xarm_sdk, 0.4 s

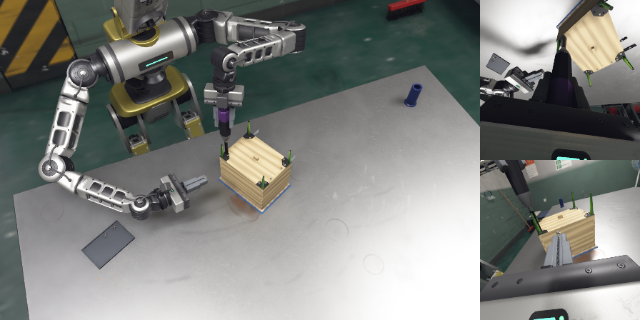R 457 -39 932, 1 100 -9, 100 -1 -2, 2. L 391 83 1070, 25 -19 -95, 62 78 1, 34. Base. Camera 1176 -326 2148, -49 29 -82, 52 85 -1
right.set_servo_cartesian([456.7, -39.1, 932.3, -169.0, -84.8, 78.6])
right.set_gripper_position(13)
left.set_servo_cartesian([391.1, 83.0, 1069.8, 179.4, 18.1, 141.5])
left.set_gripper_position(260)
base.move(0.0, 0.0, 0.0)

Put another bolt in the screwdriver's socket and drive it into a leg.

right.set_servo_cartesian([456.4, -15.7, 934.0, -176.5, -85.1, 87.1])
right.set_gripper_position(0)
left.set_servo_cartesian([390.9, 83.2, 1067.8, 179.6, 17.7, 141.5])
left.set_gripper_position(183)
base.move(-0.1, 0.0, 0.0)
